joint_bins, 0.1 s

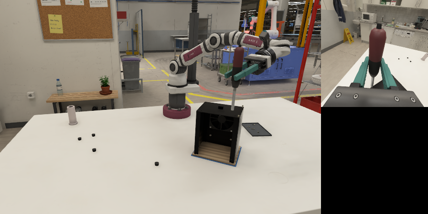R joints -28 54 46 -110 120 -118, 547 35 346, 28 -91 -32, -95 -30 1, 31. Camera 1206 -345 497, -92 19 -34, 20 98 -1

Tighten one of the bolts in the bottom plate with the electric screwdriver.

127 130 126 129 127 128 2
